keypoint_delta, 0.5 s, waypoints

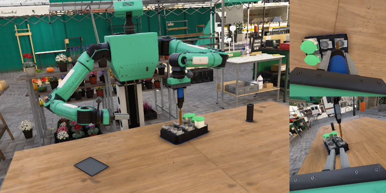R -125 419 1164, 96 16 23, 24 1 -97, 13. L 156 368 1210, 1 100 -2, -95 0 -32, 36. Base. Camera 600, -2 27 96, 100 7 0

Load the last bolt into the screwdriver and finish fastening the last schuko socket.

R500500500500500500500500500 L510520502535500511467500488 B500500500
